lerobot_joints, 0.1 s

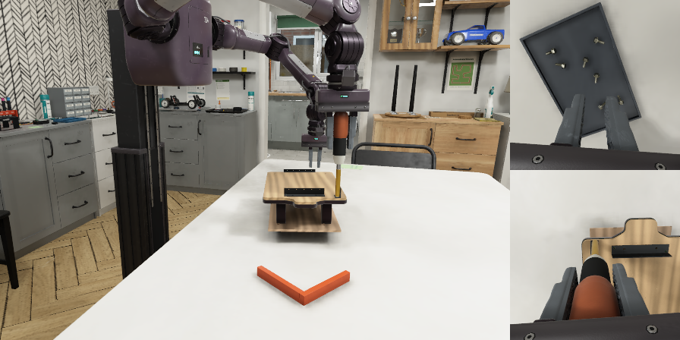R joints 107 33 -123 73 -70 18 25, 591 -263 248, 2 -2 -100, -96 -27 -1, 35. L joints 84 51 -122 86 -53 -2 -136, 469 323 57, 0 0 -100, -99 -15 0, 20. Torso joints 806. Base. Camera 633 -1108 395, -27 93 -25, 96 28 1
{"right_j1.pos": 106.7, "right_j2.pos": 32.7, "right_j3.pos": -123.1, "right_j4.pos": 73.3, "right_j5.pos": -70.3, "right_j6.pos": 18.3, "right_j7.pos": 24.5, "right_grip.pos": 31, "left_j1.pos": 84.0, "left_j2.pos": 50.8, "left_j3.pos": -122.0, "left_j4.pos": 86.1, "left_j5.pos": -52.8, "left_j6.pos": -1.5, "left_j7.pos": -135.6, "left_grip.pos": 18, "t1.pos": 806.3, "forward.pos": 0.0, "left.pos": 0.0, "turn_left.pos": 0.0}

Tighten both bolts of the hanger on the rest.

{"right_j1.pos": 106.7, "right_j2.pos": 32.5, "right_j3.pos": -123.0, "right_j4.pos": 72.2, "right_j5.pos": -70.9, "right_j6.pos": 20.1, "right_j7.pos": 23.5, "right_grip.pos": 0, "left_j1.pos": 84.0, "left_j2.pos": 50.9, "left_j3.pos": -122.0, "left_j4.pos": 86.1, "left_j5.pos": -52.8, "left_j6.pos": -1.6, "left_j7.pos": -135.6, "left_grip.pos": 18, "t1.pos": 806.6, "forward.pos": 0.0, "left.pos": -0.1, "turn_left.pos": 0.0}
